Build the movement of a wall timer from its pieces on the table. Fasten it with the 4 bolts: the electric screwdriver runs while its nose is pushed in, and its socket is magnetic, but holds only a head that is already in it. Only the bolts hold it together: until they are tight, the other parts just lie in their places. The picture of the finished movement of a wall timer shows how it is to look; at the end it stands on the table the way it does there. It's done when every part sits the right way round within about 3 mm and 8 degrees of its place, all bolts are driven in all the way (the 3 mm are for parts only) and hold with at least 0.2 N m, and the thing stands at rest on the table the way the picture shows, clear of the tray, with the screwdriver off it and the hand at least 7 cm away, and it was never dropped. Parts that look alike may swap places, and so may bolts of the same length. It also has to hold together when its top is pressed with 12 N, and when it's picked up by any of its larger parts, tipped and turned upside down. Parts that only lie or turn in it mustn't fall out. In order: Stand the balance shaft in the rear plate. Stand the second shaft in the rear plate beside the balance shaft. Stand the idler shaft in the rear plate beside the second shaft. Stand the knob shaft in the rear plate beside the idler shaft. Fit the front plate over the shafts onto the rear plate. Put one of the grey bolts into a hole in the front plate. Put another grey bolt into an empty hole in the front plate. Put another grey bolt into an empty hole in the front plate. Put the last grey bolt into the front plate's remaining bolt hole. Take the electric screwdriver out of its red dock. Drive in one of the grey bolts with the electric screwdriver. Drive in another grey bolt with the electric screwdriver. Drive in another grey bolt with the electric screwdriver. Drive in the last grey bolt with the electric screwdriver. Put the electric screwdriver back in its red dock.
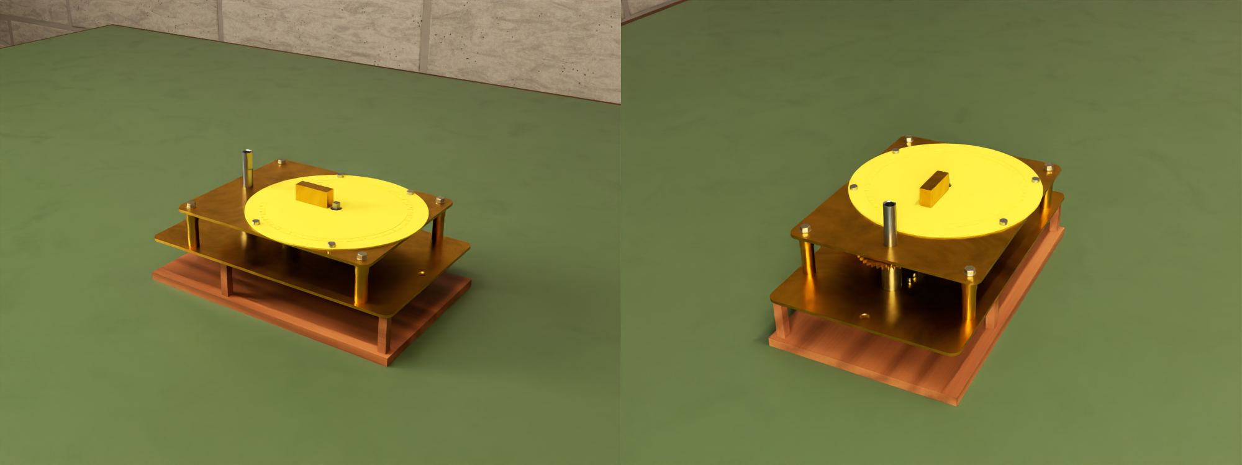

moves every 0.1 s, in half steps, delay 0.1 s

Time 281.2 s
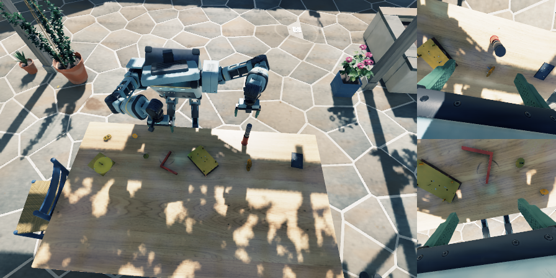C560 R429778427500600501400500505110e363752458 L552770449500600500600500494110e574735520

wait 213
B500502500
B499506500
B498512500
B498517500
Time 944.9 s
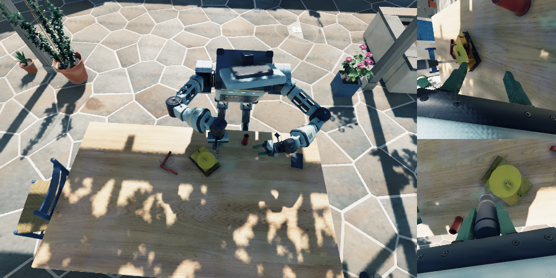C560 R510788407502600500400502498034e449752452 L577814415429569515566573479067e672779460

L587468511489500469500
L590468513488500470500
L591470515488498470500
L589470511488498467500
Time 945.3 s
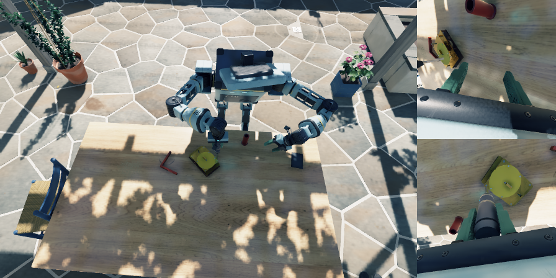C560 R510788407502600500400502498034e449752452 L596808418446584507580554474067e680770468

L591466510488498467500
L594462508489500469500
L599460508489498469500e522472538
L596462507487498468500
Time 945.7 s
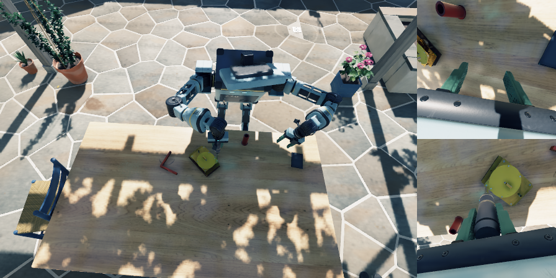C560 R510788407502600500400502498034e449751452 L616800420467594499591532472067e685765477

L592466508487500468500
L588470505490500471500
L583466504490498474500
L576470505490498474500
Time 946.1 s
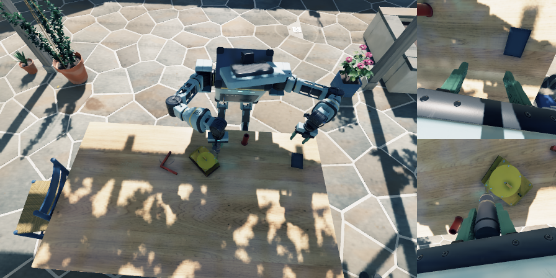C560 R510788407502600500400502498034e449751452 L635793422487599490595509472067e689762484

L559476506493498479500
L537484504495500487500
L517492502498500492500
L507498501
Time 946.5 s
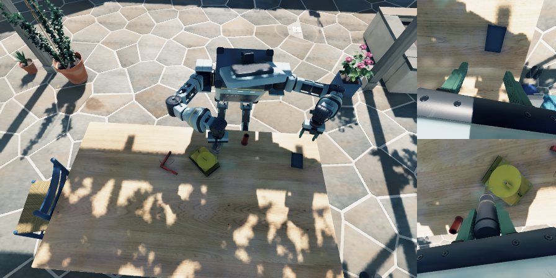C560 R510788407502600500400502498034e449750452 L644789423499599486596497472067e690761487

hold
L500500500
hold
R502498503
R510496510
R520494519
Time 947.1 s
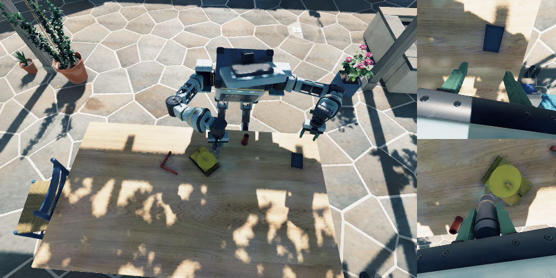C560 R511788407502600500400502498034e449750452 L645789423499599486596497472067e690761487

R534492527500502500500
R548490535
R558490545500502500500
R566490552
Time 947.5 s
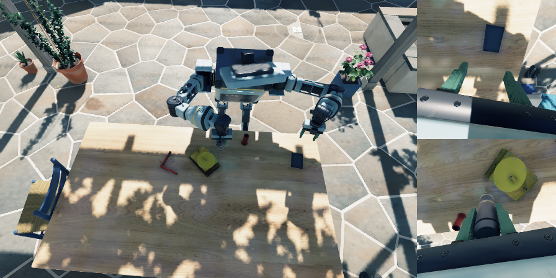C560 R519787414501600500400501499034e453749451 L645789423499599486596497472067e690761487

R574488557500502500500
R577488558502504499500
R578490559
R577490562501502502500e556478489
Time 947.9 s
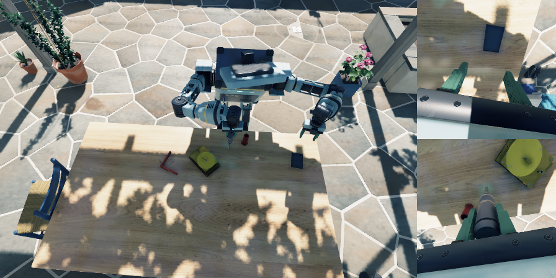C560 R534785426501600501400501502034e463746448 L645789423499599486596497472067e690761487

R572488562501504502500 Le501500502
R570484562
R570484559499502498500
R566494555500502500500
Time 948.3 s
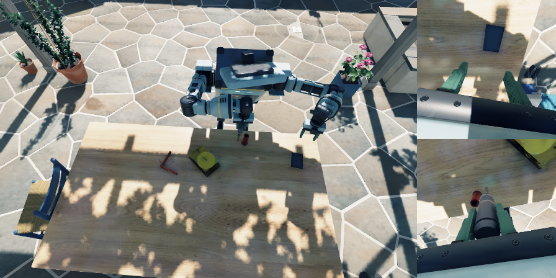C560 R549782440500600501400500504034e475741446 L645789423499599486596497472067e690761487

R560494549500502500500
R551500540
R534508527502502499500
R518512515
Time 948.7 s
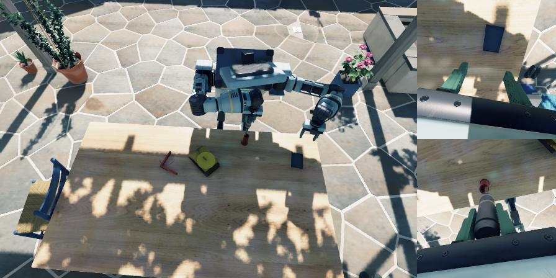C560 R561782450500600501400500505034e485739446 L645789423499599486596497472067e690761487

R506510506
R501506502
R500502500
hold
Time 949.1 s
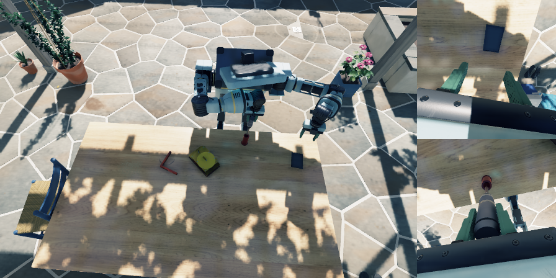C560 R563785451500600502400500506034e486740446 L645789423499599486596497472067e690761487

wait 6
R499500498
R499504498
R499506498
R499506498498500501500
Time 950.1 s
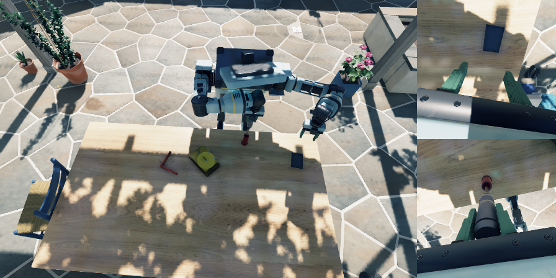C560 R563786451500600502400500506034e486741446 L645789423499599486596497472067e690761487

R501504497
R502506499
R500506500
R498506501
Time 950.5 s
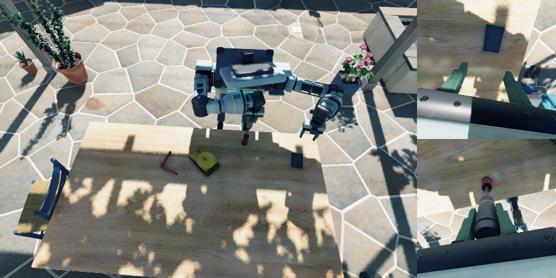C560 R563787450500600501400500506034e486742445 L645789423499599486596497472067e690761487

R498506501
R498506501
R499506498
R499506498
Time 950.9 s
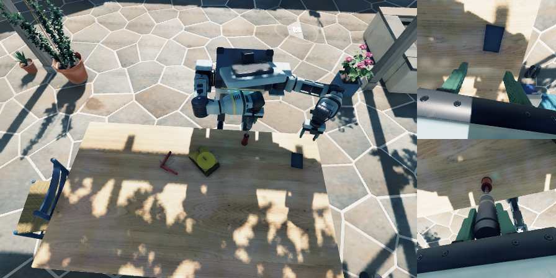C560 R562789451500600501400500506034e486743445 L645789423499599486596497472067e690761487

hold
R500500500
hold
hold
hold
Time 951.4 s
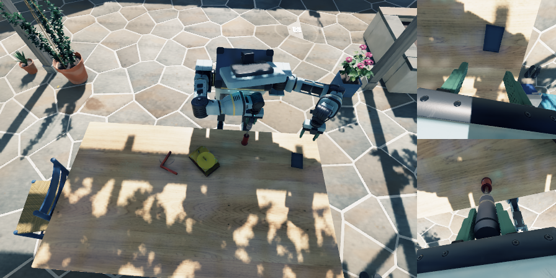C560 R562790450500600501400500506034e486743445 L645789423499599486596497472067e690761487

R500500500
R500506500
R499514498
R497524499
R497536499
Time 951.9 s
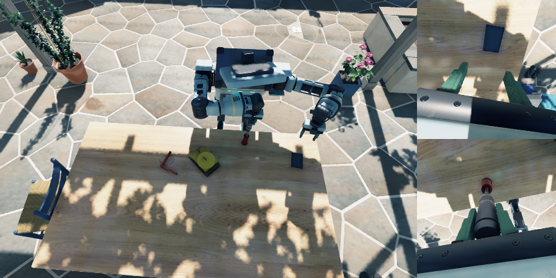C560 R562793450500600501400500506034e485745444 L645789423499599486596497472067e690761487

R498546501
R499550503
R500548500
R502542499e498518497
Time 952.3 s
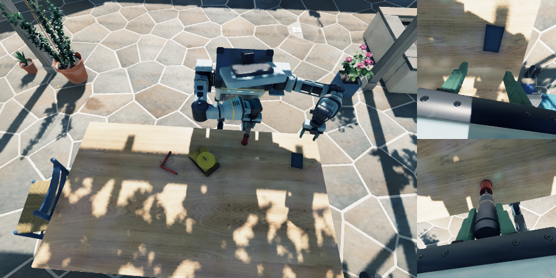C560 R562804450500600501400500506034e485751443 L645789423499599486596497472067e690761487

R502536499
R503526501
R503518501
R500508500
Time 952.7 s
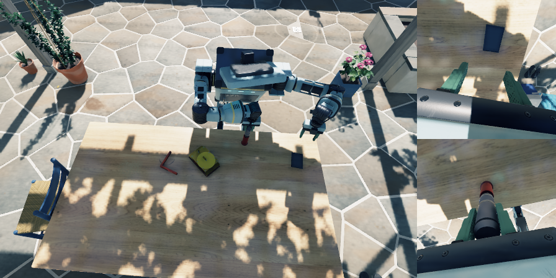C560 R562811450500600501400500506034e486754443 L645789423499599486596497472067e690761487

R500504500
R502502499
hold
R501500497499500498500
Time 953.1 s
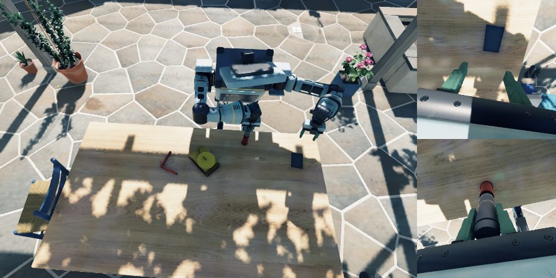C560 R563811450499600501400499506034e486754442 L645789423499599486596497472067e690761487

hold
hold
R502500499497500499522
hold
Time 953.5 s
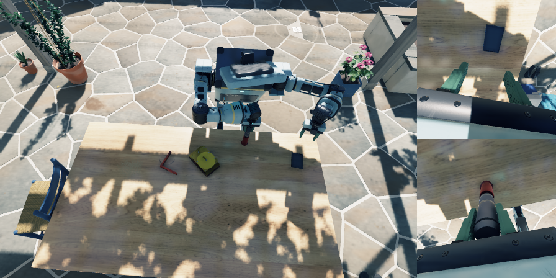C560 R563811450500600501400500506039e486754442 L645789423499599486596497472067e690761487

hold
hold
hold
hold
hold
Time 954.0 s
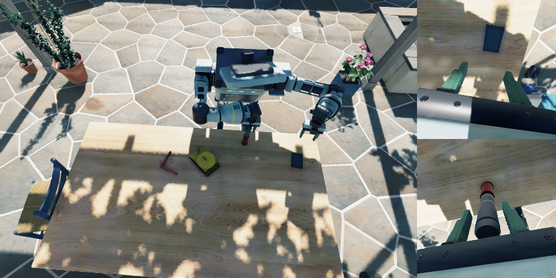C560 R563811450500600501400500506056e486754442 L645789423499599486596497472067e690761487

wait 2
R499498498
R497488499
R497472499
R498452501
R501436502
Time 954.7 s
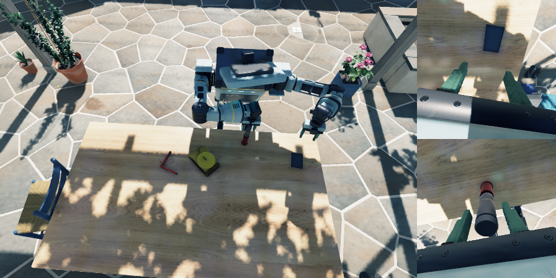C560 R562806450500600501400500506056e485751443 L645789423499599486596497472067e690761487

R503428501
R504430500
R502446499
R500466500e501478506
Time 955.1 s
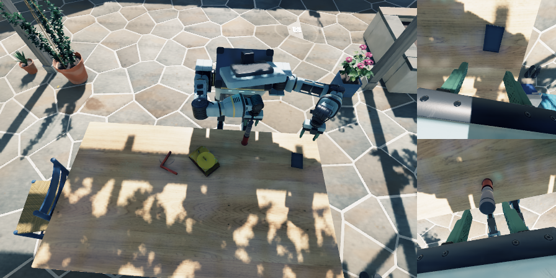C560 R563792450500600501400500505056e486744444 L645789423499599486596497472067e690761487

R500484500
hold
hold
hold
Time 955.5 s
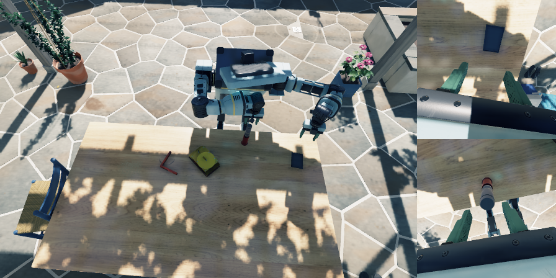C560 R563790450500600501400500505056e486743445 L645789423499599486596497472067e690761487

hold
hold
hold
hold
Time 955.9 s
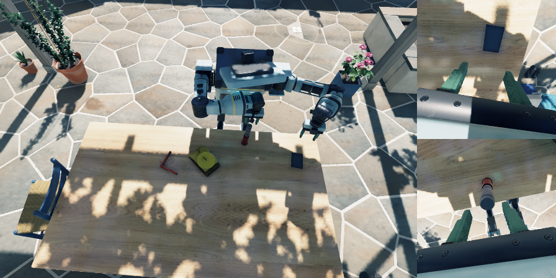C560 R563790450500600501400500505056e486743445 L645789423499599486596497472067e690761487

hold
hold
hold
hold
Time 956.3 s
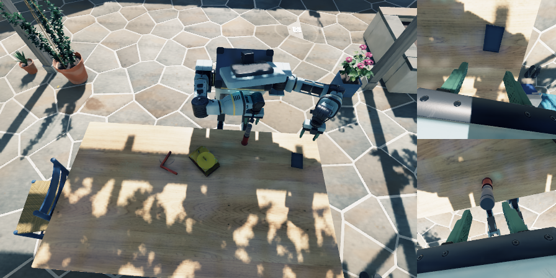C560 R563790450500600501400500505056e486743445 L645789423499599486596497472067e690761487

done
